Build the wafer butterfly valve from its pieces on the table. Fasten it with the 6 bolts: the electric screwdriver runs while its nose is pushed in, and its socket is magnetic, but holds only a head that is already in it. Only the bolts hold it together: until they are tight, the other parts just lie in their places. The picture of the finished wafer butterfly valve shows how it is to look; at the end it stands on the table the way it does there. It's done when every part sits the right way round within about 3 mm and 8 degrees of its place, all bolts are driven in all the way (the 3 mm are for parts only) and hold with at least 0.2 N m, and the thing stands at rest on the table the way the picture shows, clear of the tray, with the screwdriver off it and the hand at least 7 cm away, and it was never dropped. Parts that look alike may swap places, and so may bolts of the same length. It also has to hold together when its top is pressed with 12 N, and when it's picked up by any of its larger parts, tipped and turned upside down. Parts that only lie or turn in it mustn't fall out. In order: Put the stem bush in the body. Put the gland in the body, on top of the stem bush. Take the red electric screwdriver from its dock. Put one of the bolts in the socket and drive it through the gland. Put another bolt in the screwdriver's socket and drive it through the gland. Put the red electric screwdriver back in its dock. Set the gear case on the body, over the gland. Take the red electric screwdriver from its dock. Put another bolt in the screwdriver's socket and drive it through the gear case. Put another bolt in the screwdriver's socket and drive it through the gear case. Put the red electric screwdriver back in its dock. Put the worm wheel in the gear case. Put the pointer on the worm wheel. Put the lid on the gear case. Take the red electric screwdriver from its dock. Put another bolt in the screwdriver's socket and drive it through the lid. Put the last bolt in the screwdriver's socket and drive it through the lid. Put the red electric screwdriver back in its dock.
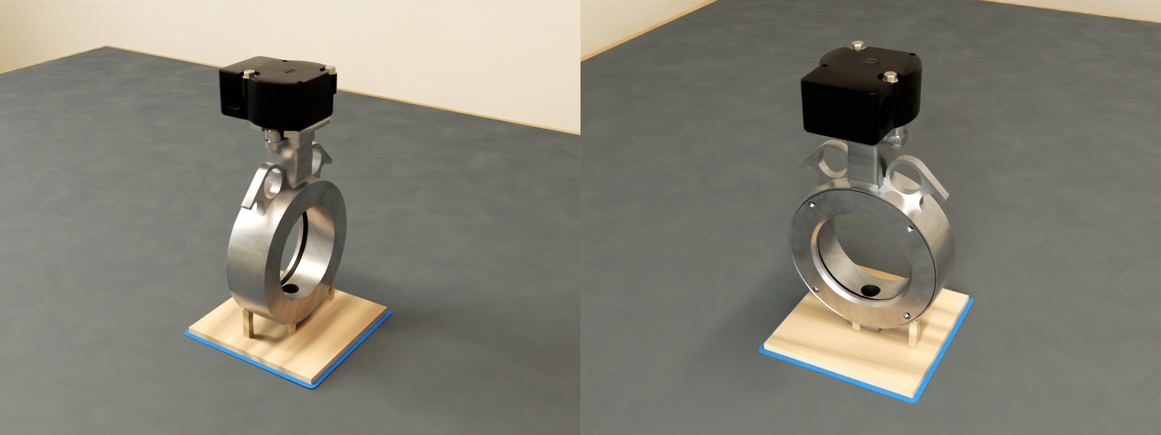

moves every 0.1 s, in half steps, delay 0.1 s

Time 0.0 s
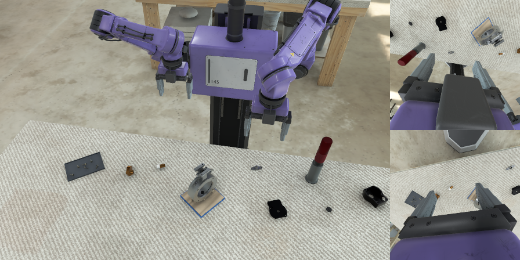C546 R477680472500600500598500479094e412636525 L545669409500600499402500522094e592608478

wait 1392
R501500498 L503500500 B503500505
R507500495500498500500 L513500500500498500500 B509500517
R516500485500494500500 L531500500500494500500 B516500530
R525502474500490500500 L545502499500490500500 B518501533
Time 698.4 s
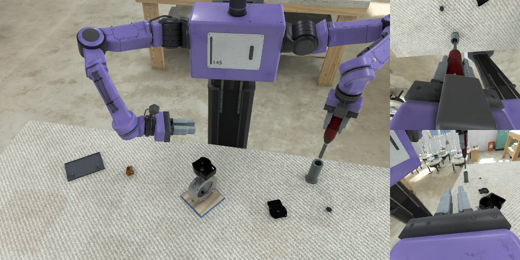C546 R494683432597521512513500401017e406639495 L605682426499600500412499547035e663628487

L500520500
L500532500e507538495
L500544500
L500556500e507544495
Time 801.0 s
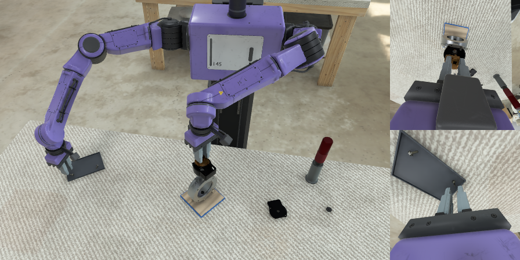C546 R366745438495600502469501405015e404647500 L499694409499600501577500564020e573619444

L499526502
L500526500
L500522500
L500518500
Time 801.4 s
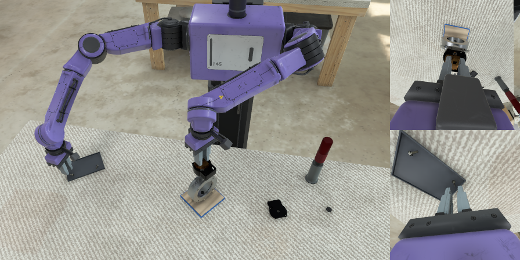C546 R366745438495600502469501405015e404647500 L499698409498600502577500564020e573621443

L500514500
hold
hold
L500502500
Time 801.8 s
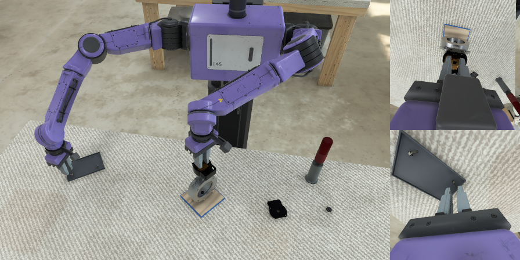C546 R366745438495600502469501405015e404647501 L499701409498600502577500564019e572622443

hold
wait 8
L502500501
L502502501
L502504501
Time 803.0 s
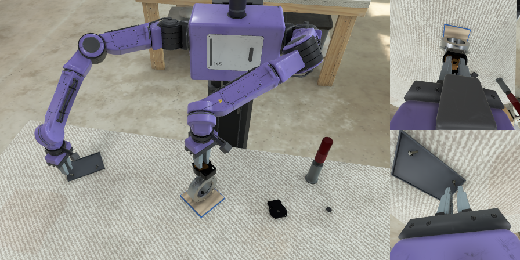C546 R366745438495600502469501405015e404647500 L499701409498600502577500564019e572622443

L501504498
L501504498
L501504498
L502504501
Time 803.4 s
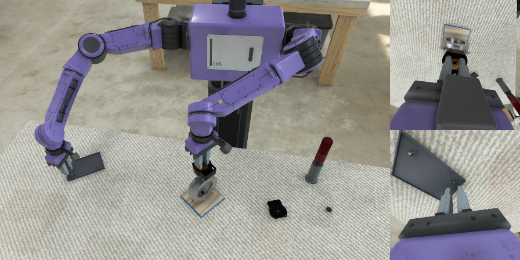C546 R366745438495600502469501405015e404647500 L499702409498600502577500564020e572622442

L502504501
L500506500
hold
L500506500
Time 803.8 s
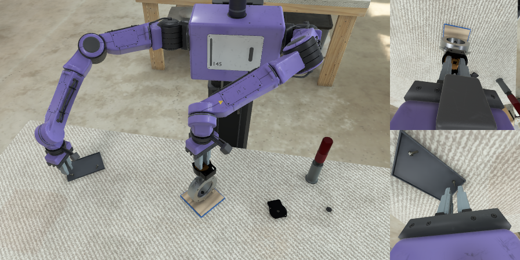C546 R366745438495600502469501405015e404647500 L499702409498600501577500564020e572623442

hold
hold
hold
hold
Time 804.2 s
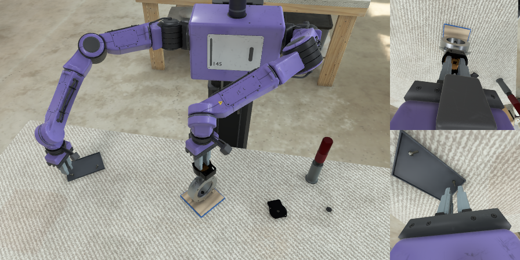C546 R366745438495600502469501405015e404647500 L499703409498600501577500564019e572623442

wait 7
L499504502502500501514
L499502502502500501504
L500500500
hold
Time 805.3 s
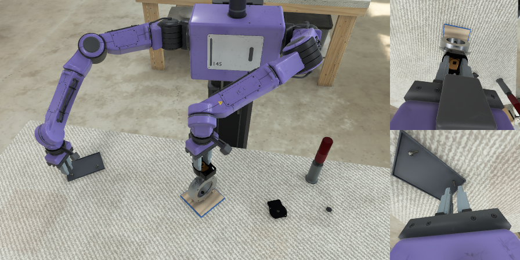C546 R366745438495600502469501405015e404647500 L499703409498600501577500564030e572623442

L500498500502500501493
L499490502502500501504
L499480502
L500466500
